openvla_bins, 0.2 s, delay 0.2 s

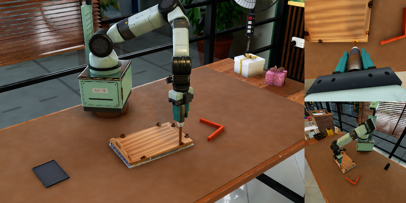R 118 60 1456, 2 89 45, 76 -31 57, 37. Camera 875, -2 -89 -45

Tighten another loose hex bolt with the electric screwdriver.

128 131 129 128 128 128 75
